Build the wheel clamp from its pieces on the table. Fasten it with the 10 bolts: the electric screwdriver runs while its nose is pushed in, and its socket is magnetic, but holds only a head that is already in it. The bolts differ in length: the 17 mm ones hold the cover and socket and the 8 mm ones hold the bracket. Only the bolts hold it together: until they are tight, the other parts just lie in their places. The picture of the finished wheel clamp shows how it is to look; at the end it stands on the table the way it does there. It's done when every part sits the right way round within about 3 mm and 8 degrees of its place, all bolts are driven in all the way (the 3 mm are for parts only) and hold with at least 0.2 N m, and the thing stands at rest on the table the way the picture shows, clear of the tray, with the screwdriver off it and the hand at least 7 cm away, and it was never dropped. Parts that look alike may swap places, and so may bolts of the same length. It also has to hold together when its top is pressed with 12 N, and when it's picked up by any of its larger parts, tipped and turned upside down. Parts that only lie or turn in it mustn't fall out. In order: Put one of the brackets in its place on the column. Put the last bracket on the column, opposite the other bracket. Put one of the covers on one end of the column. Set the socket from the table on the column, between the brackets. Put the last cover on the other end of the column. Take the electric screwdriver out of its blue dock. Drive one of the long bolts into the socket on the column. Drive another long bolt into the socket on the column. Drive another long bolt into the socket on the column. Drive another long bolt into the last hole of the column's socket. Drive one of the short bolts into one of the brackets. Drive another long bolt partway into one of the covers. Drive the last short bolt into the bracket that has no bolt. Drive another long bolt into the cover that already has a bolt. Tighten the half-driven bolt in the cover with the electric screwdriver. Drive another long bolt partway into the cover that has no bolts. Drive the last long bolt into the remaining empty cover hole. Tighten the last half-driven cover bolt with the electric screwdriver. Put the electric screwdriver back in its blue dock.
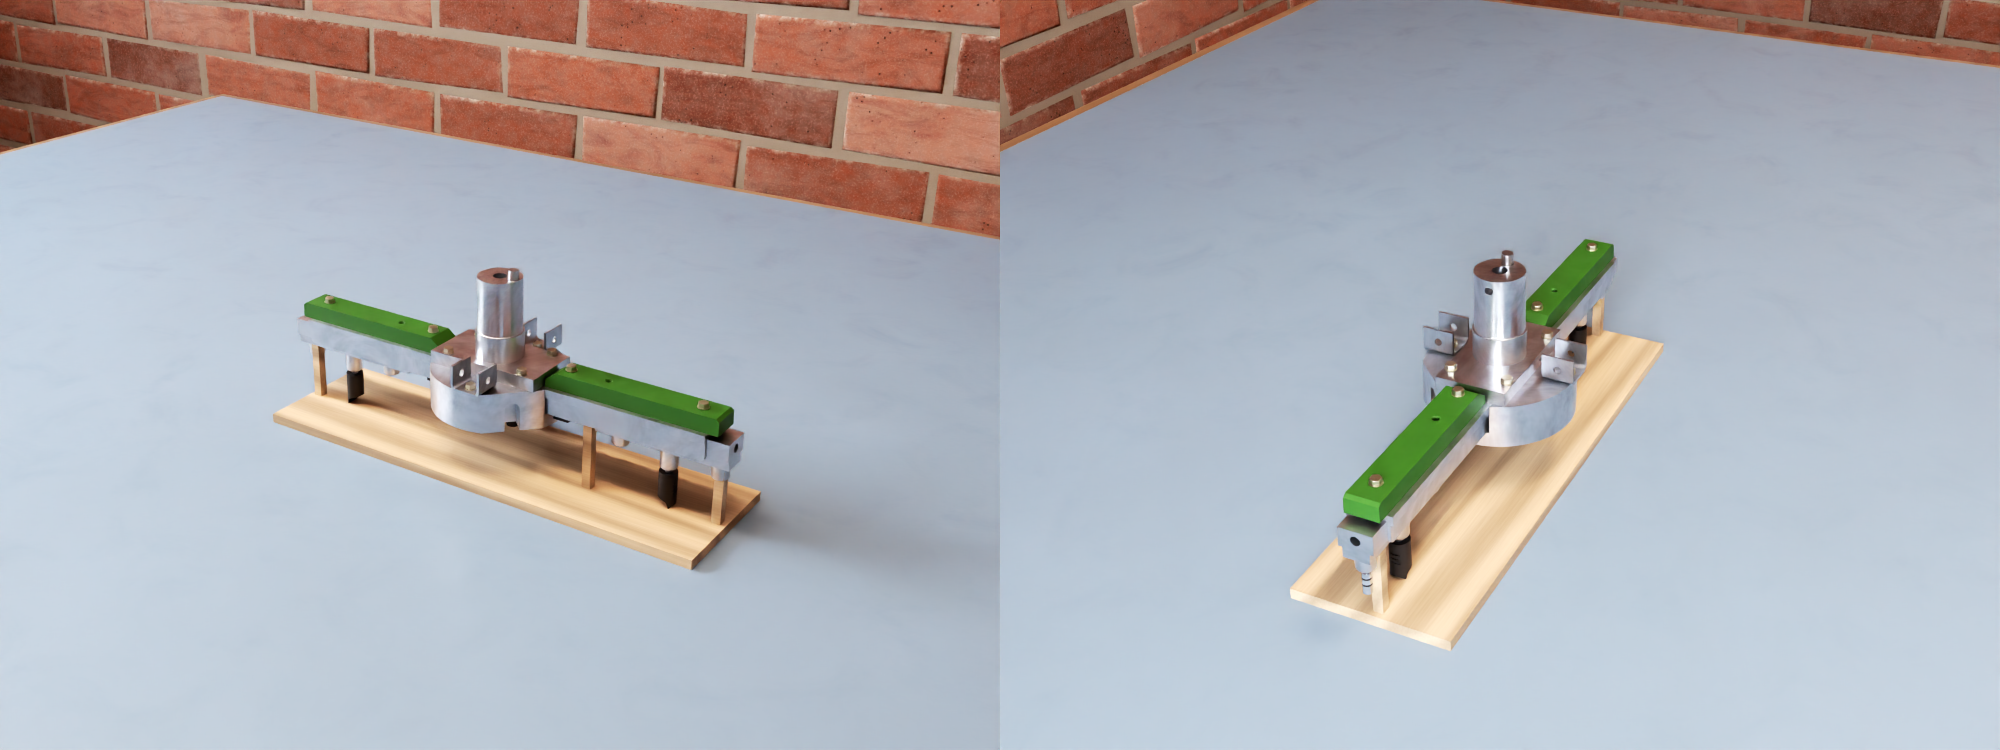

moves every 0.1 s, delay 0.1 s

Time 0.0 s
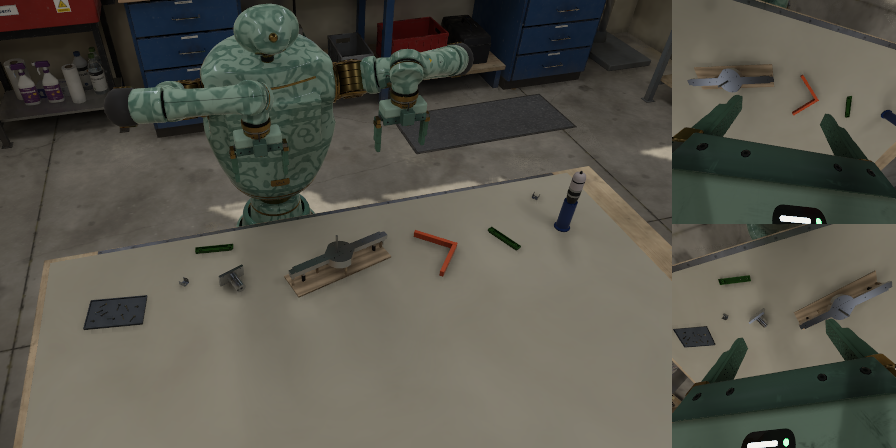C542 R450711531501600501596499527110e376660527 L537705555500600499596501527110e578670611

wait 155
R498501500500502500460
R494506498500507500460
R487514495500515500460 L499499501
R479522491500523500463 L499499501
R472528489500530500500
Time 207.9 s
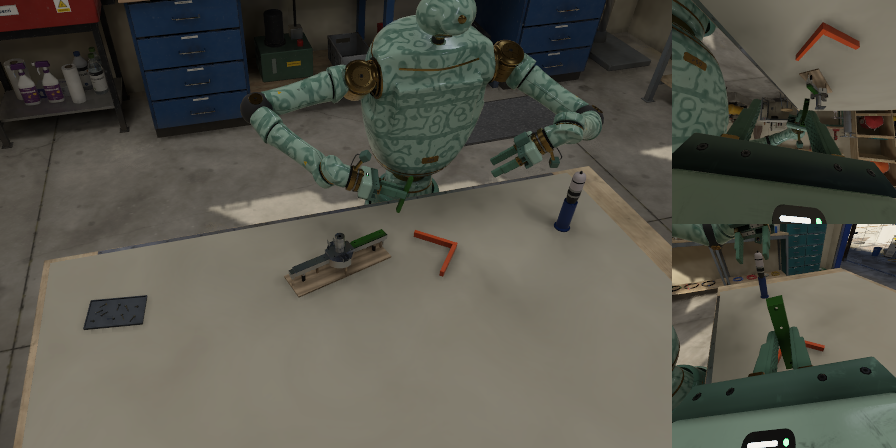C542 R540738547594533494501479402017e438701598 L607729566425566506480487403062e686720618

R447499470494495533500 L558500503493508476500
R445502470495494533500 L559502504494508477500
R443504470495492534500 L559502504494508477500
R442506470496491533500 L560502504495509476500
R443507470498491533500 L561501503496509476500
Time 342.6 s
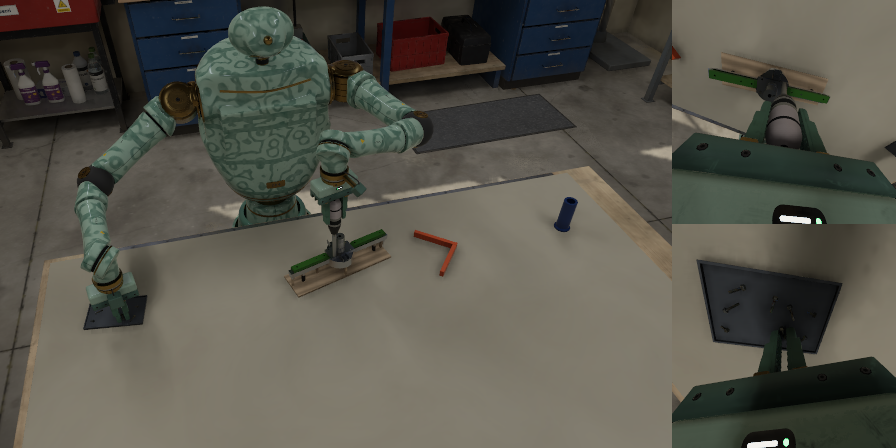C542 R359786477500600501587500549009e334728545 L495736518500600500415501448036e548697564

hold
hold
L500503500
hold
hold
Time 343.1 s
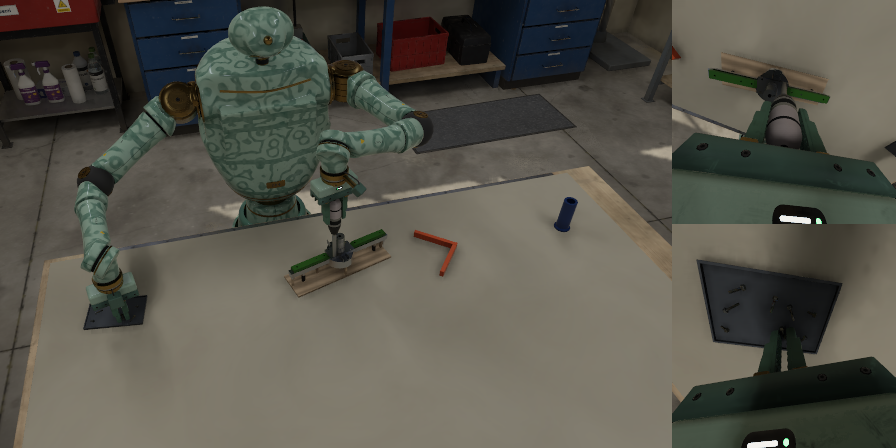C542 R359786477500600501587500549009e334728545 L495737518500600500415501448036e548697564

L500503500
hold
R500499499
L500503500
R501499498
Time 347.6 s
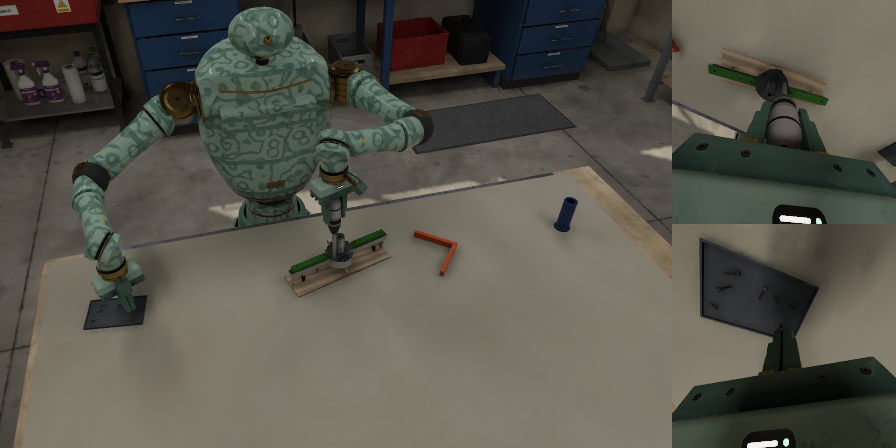C542 R365778479505600500575496566002e331725545 L494736518501600500418501443036e548695565

R547494522493452488500 L501484506499510508500
R548493522491451488500 L500488511498519515500
R549493523489451488500 L500489515496526521500
R549494525486450488500 L501491519493529524500
R549494525483451488500 L502494519492527523500
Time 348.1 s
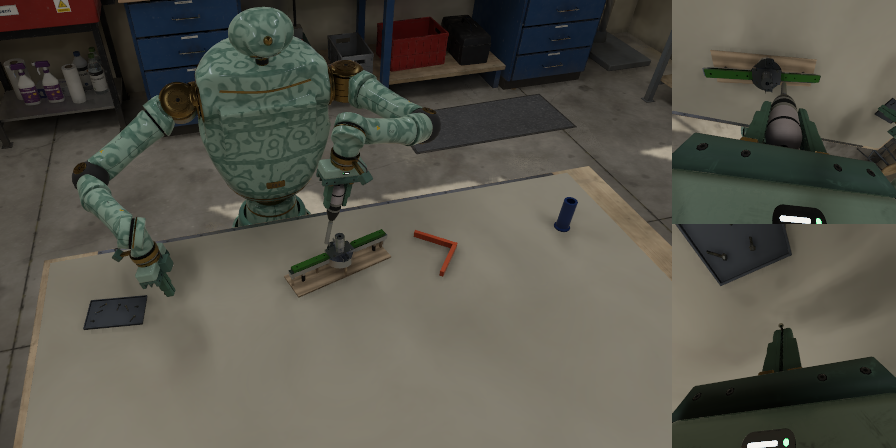C542 R390775492525597501489502599002e331726547 L494726522480598499408481465036e555699570

R550494524482452488500 L502497516493521517500e510533518
R550494523481454488500 L501498511495513511500
R550494522479455488500 L500499505497506506500
R549494522477457488500
R548494520475458488500
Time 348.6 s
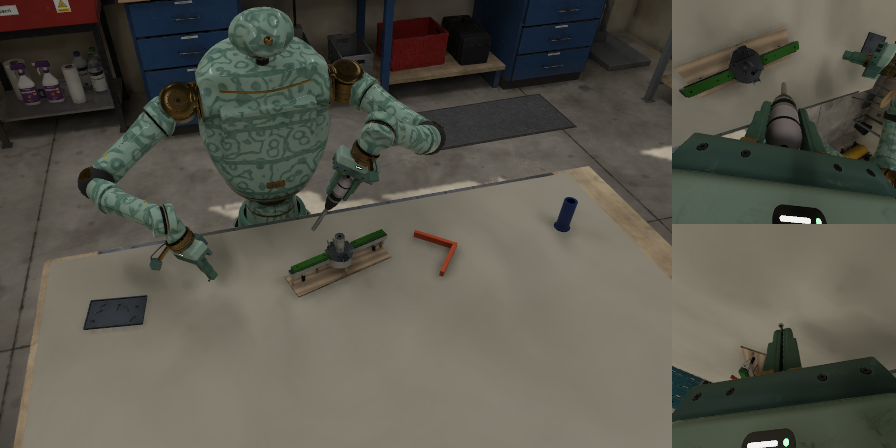C542 R416773503544590500423538551002e334730546 L495725529453588499412453499036e560713578

R547494519473458488500
R546493519472460488500
R546492521471462488500
R546491522468462488500
R545491522466463488500
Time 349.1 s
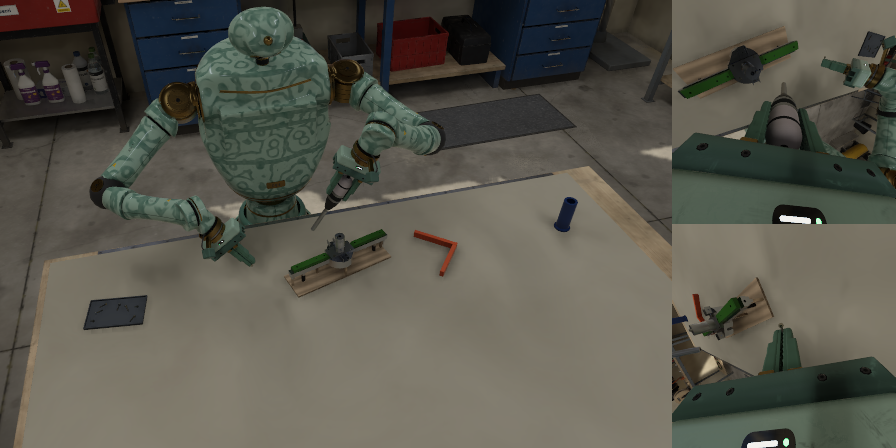C542 R440770513562578499427558465002e341736543 L495725529453588499412453499036e560713578

R546492522465465488500
R547493521465467488500
R545494520464469488500
R540495519466473489500
R530496516474481492500
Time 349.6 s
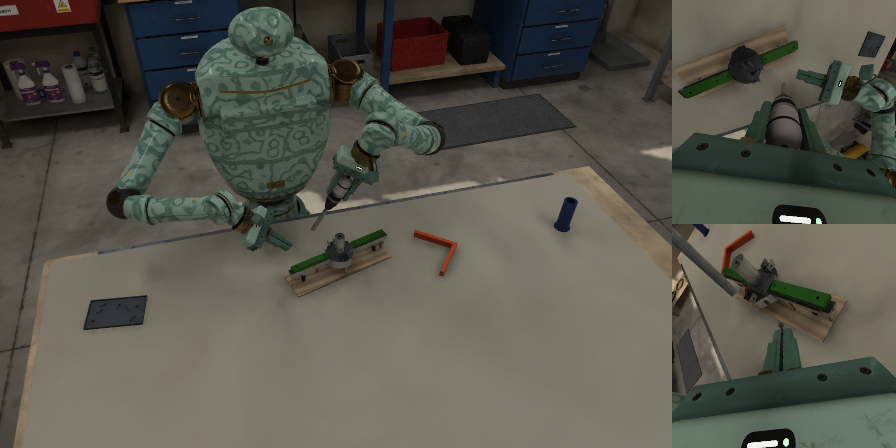C542 R465766524578562499479524405002e353741540 L495725529453588499412453499036e560713578

R520497511483488495500
R509498506492494497500
hold
hold
R500500500
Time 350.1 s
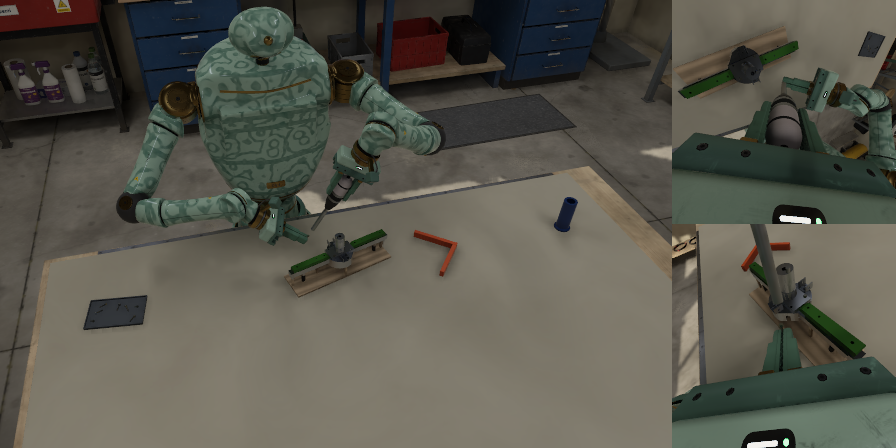C542 R474765528583555499501498400002e358743539 L495725529453588499412453499036e560713578

hold
hold
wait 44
L499502502
L496506503
L494510504
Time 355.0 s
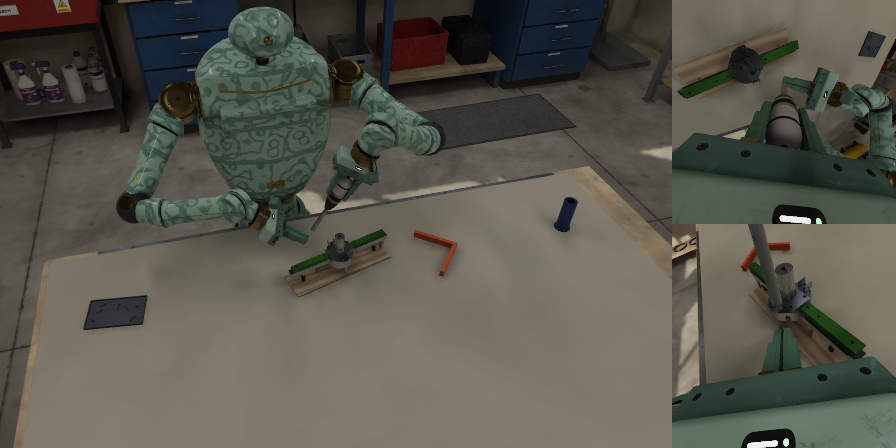C542 R474765528583555499500498400002e358743538 L495726529453588499412453499036e560714579

L494512503
L495510503
L497505502
L498502501
L499502500
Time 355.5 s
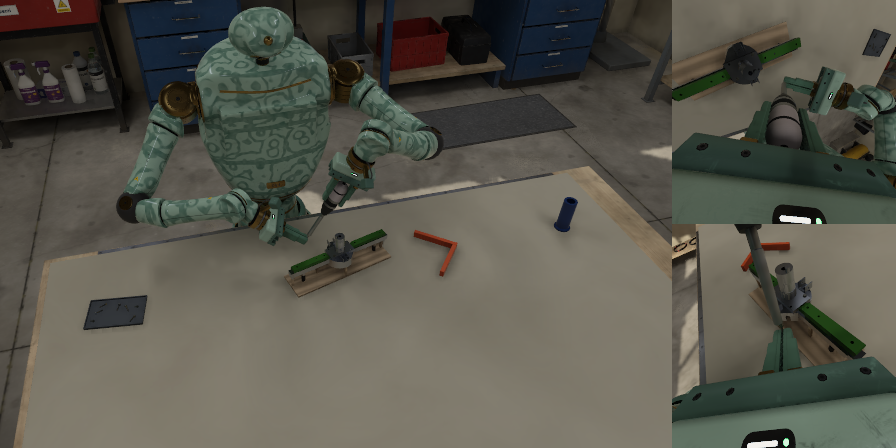C542 R474765528583555499500498400002e358743538 L493731530453588499412453499036e559718579

L498501501502498500500
R500498500 L497499501503495500500
L498499501504493500500
L499500502505492500500
L501501502505491500500
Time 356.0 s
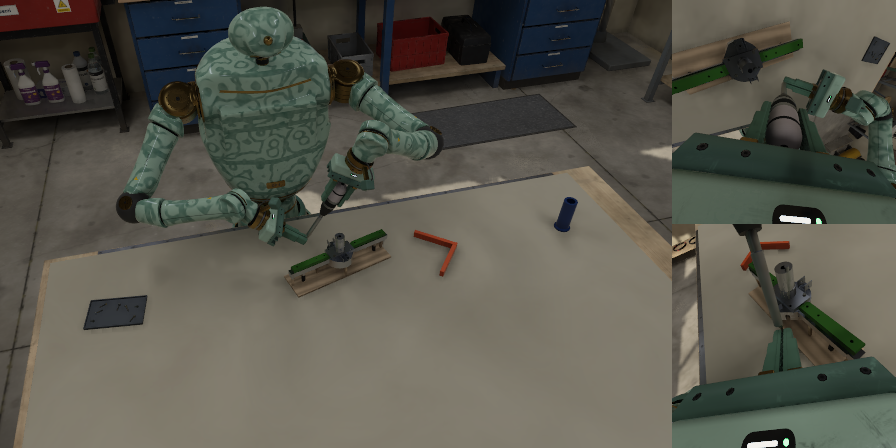C542 R474765528583556499500498400002e358743538 L492732530454589499412454492036e559717579

L501501501505491500500
R500498501 L501501500505492500500
L500500499505492500500
L499499498504492500500
L498499499504492500500
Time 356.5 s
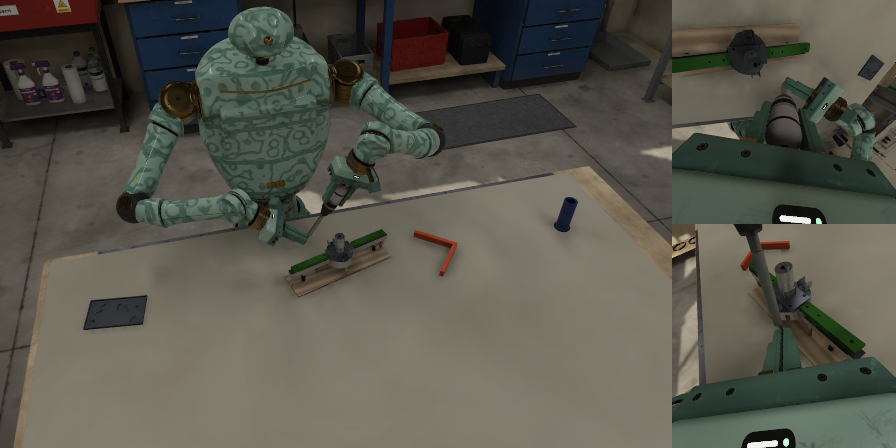C542 R474765528583556499500498400002e358743538 L493732530453588501415455472036e560716580

L498499500507486500500
L498499502512477500500
L499499503516471500500
L500500502517469501500
L500500501517468501500
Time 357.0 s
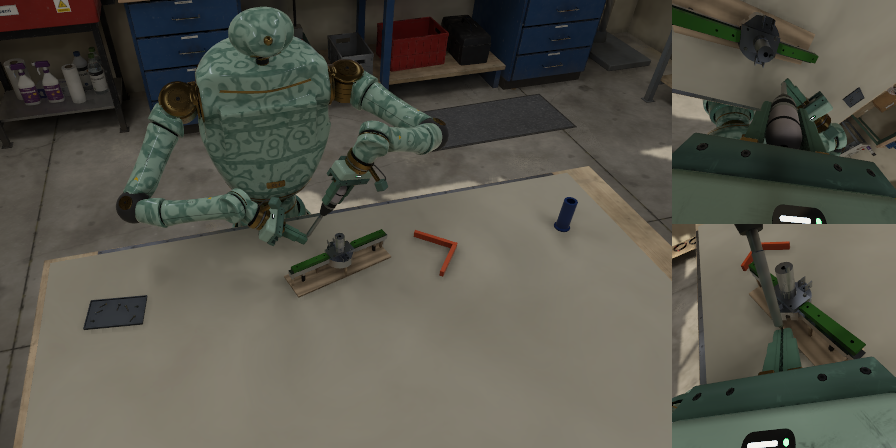C542 R474765528583555499501498400002e358743538 L492732530453588500429463440036e562712580

L499500501517468500500
L499500501517469500500
L499500501517469500500
L499499500510481500500
L499499500500500500500
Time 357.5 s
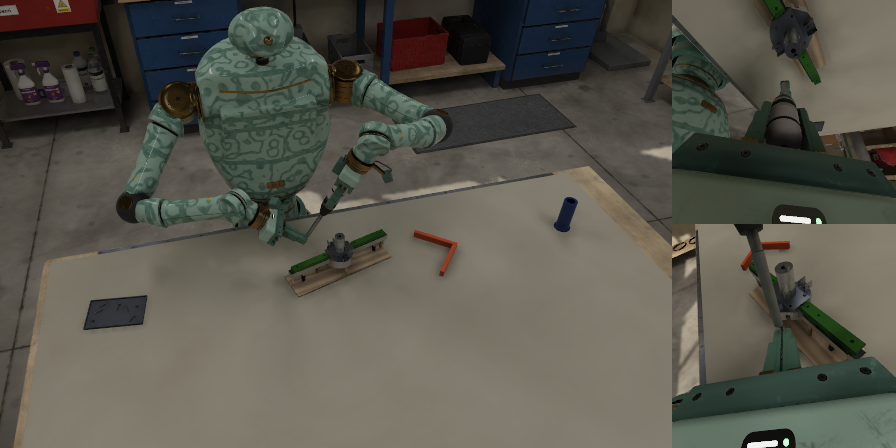C542 R474765528583556499501498400001e358743538 L492732530452588500480490403036e564706582

L500499500495509500500
L500500501
hold
hold
hold
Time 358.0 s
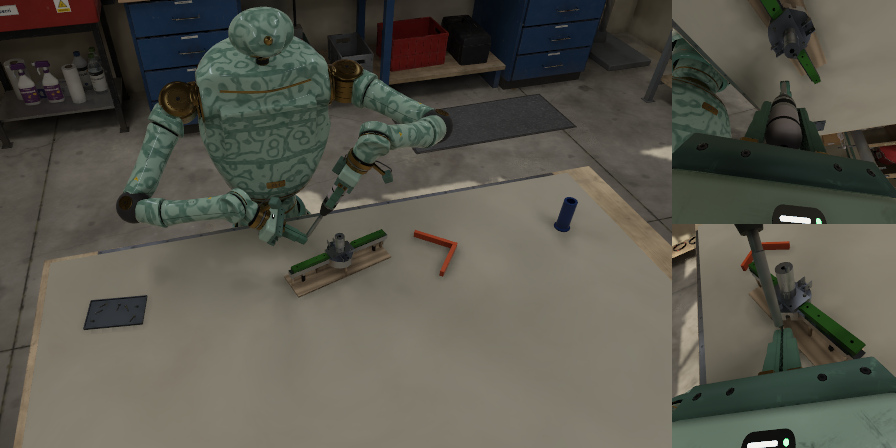C542 R474765528583555499500498400002e358743538 L492732530452588500474486405036e564706582

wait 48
L500500500
L500500499
L500500500499503500500
L500500502497506500500
L501500502495508500500
L501500501495508500500
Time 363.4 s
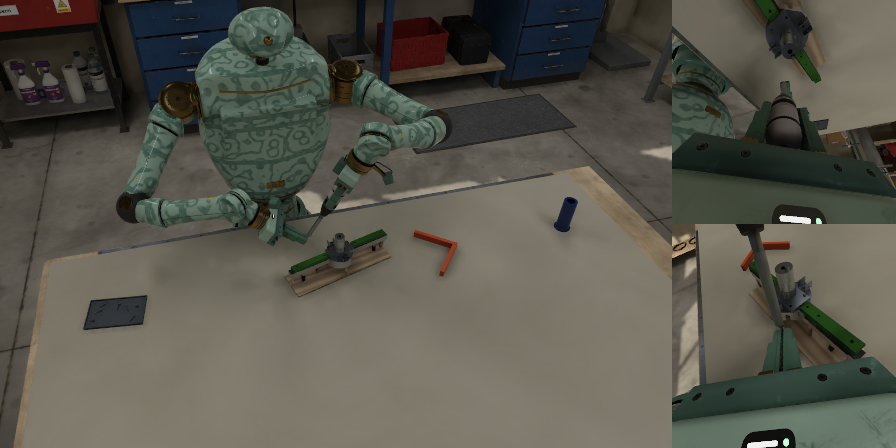C542 R474765528583555499501498400002e358743538 L493732530452588500468483407036e564706582

L500500498496508500500
L499499497496509500500
L497499499495509500500
L496499501495508500500
L496499503495508500500
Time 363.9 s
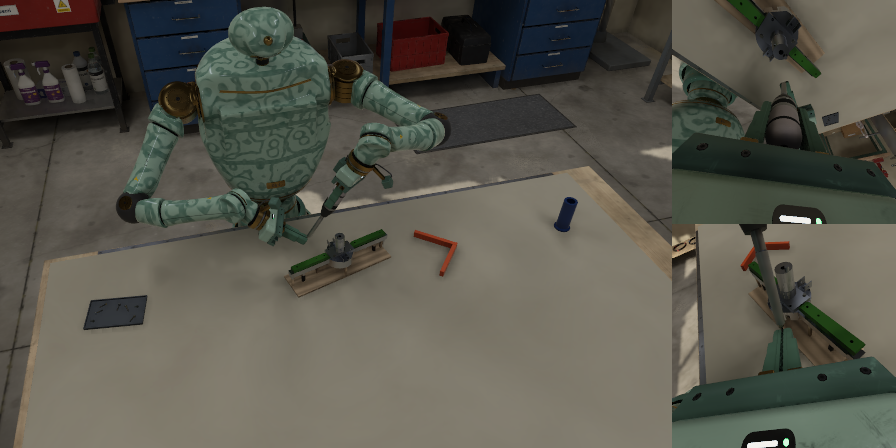C542 R474765528583555499500498400002e358743538 L493732529453588501454476414036e563708581

L497499503495508501500
L499500503492515501500
L500501502488524501500
L500501501485530500500
L500501501483532500500e493516497
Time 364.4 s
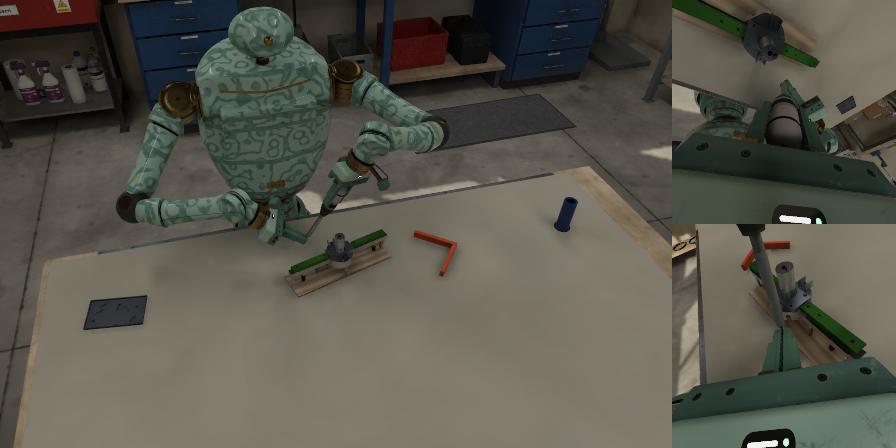C542 R474765528583556500501498400002e358743538 L492732530453588500436465431036e563711581

L500501501483532500500
L500500501484532500500
L500500501484532499500
R500498500 L499500501484531499500
L500500501
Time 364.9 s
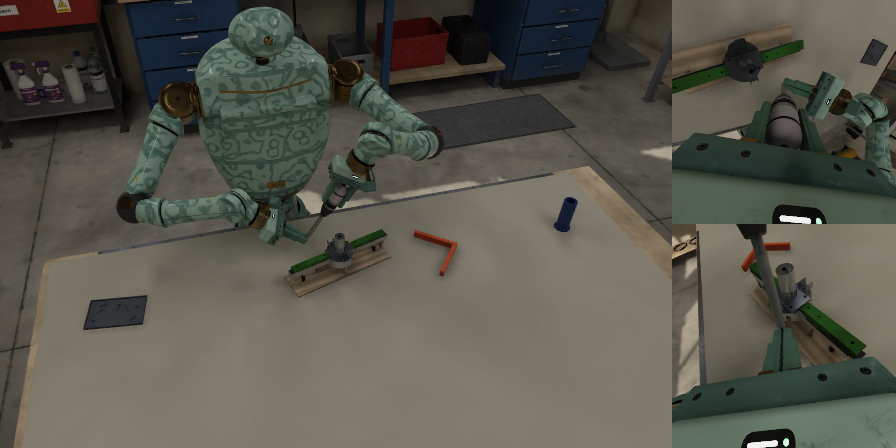C542 R474765528583555499501498400001e358743538 L492732530453588499412453497036e559718580

L500499501501499500500
L500499501505491500500
L500499501
hold
hold
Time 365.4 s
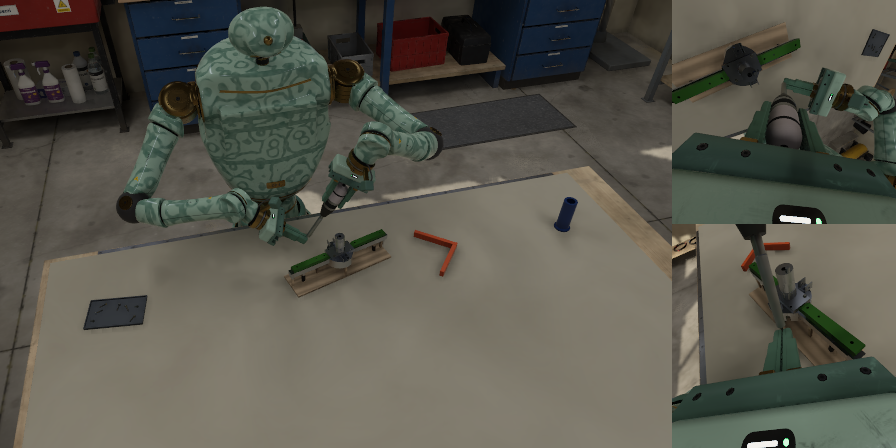C542 R474765528583555499501498400000e358743538 L492732530452588499412452499036e559719580

hold
hold
hold
hold
hold
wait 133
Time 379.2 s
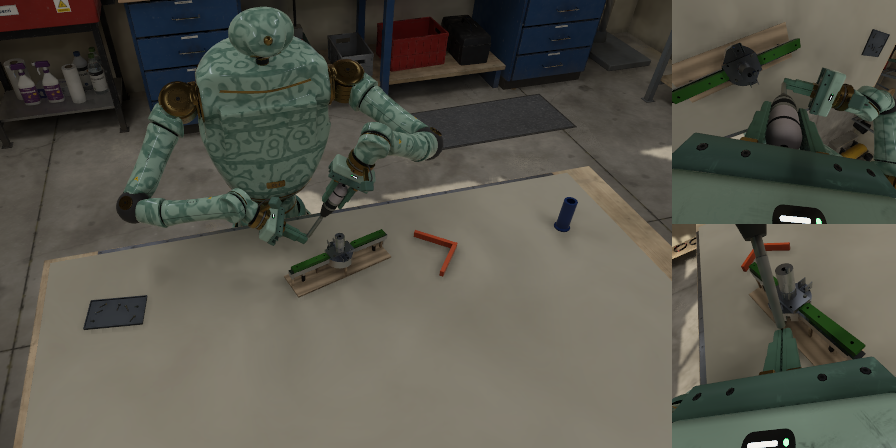C542 R474765528583555499501498400000e358743538 L492732530452588499412452499036e559719580

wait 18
L500499501501500499500
L500499501505493499500
L500499501510483500500
L500499501514475500500
L500499501517471500500
L499498501518470500500
